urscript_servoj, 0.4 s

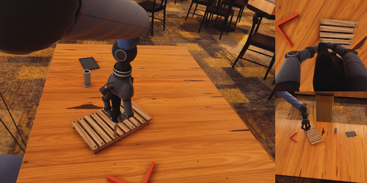R joints 80 39 -106 103 -71 -11 32, 682 -204 150, -4 0 -100, -51 86 2, 15, tips 0 -19 174, 15 23 177, -15 14 175. Torso joints 896. Base. Camera 592 -811 708, 20 79 -58, 98 -18 10
servoj([1.4034, 0.6874, -1.8451, 1.8052, -1.2433, -0.1840, 0.5626])
rq_move(230)
set_thumb([0.000, -0.019, 0.174])
set_index([0.015, 0.023, 0.177])
set_middle([-0.015, 0.014, 0.175])
set_torso([0.896])
set_base([0.000, 0.000, 0.0000])

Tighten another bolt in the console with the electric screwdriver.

servoj([1.2331, 0.7189, -1.6201, 1.7873, -1.3563, -0.2840, 0.5073])
rq_move(254)
set_thumb([0.000, -0.001, 0.167])
set_index([0.015, 0.006, 0.172])
set_middle([-0.015, 0.004, 0.172])
set_base([0.000, 0.000, 0.0016])
